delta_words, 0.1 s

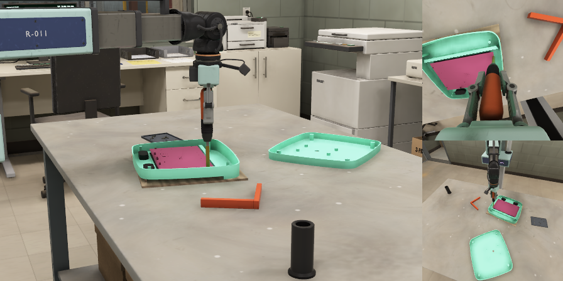R -12 305 1540, -1 100 1, 6 1 -100, 30. Base. Camera 473, 0 23 97, 100 1 0

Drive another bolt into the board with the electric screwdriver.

R left 1 down 2 away 1 tipaway 3 tipright 1 close 10 B500500500
